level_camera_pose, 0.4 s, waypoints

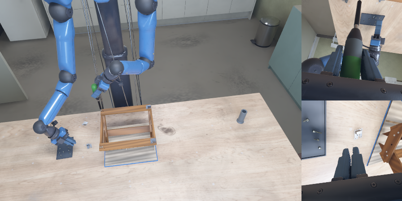R -502 1201 758, 52 85 9, 73 -50 47, 8. L -338 931 911, -65 76 -3, 5 1 -100, 38. Base. Camera 2051, -2 74 67, 100 3 0
R374800439552585509573450547008 L415733478435576497505501400038 B500500500

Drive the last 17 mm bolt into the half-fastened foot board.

R369805441540592503545478587009 L415733478435576497505501400029
